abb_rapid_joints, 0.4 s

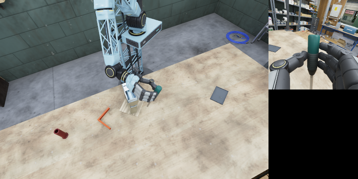R joints 75 35 11 119 98 67 -74, 559 -485 345, 97 11 -20, 15 -98 16, 25, tips 0 -26 175, 30 23 178, 0 23 178, -30 22 178. Torso joints 528. Base. Camera 770 -830 970, -42 39 -82, 78 62 -10
MoveAbsJ [74.9,35.4,10.7,118.7,98.1,66.8,-74.0], vmax, fine, tool0;
g_MoveTo 25.3;
Set_thumb [0.0,-25.9,175.2];
Set_index [30.3,22.9,177.6];
Set_middle [0.0,22.7,177.6];
Set_ring [-30.3,22.4,177.9];
Set_torso [528.3];
Set_base [0.0,0.0,0.0];

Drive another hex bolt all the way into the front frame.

MoveAbsJ [82.5,34.2,9.5,121.3,101.3,75.4,-71.6], vmax, fine, tool0;
g_MoveTo 10.7;
Set_thumb [0.0,-3.6,166.1];
Set_index [30.3,10.9,173.6];
Set_middle [0.0,11.7,174.5];
Set_ring [-30.3,7.8,172.2];
